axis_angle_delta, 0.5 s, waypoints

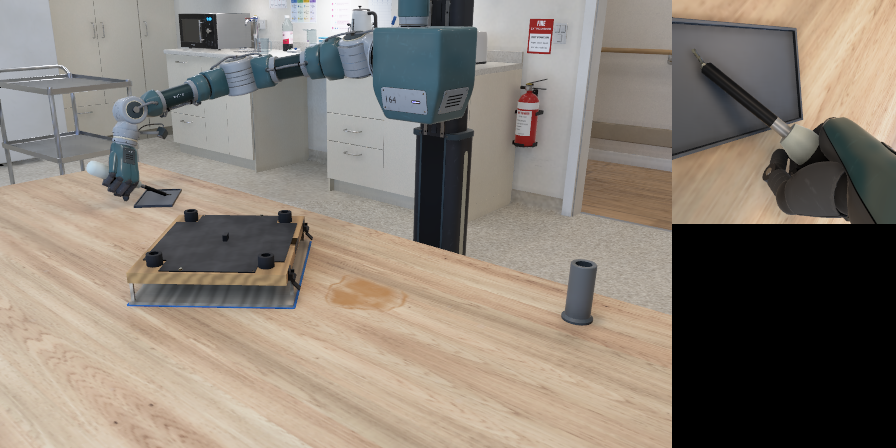R 600 -524 18, 31 -50 -81, 19 87 -46, 0, tips 35 64 102, 20 38 67, 6 37 67, -9 33 63, -22 32 59. Base. Camera 1328 961 472, -68 -66 -32, -69 72 -1

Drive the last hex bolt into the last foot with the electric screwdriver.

position: -2.1 0.6 0.0; rotation: 0.18 -0.21 0.96 2.1; thumb: -0.1 0.0 0.0; index: 0.1 0.8 -0.9; middle: -0.1 0.8 -0.6; ring: -0.1 0.9 -0.8; little: 0.1 0.8 -1.0
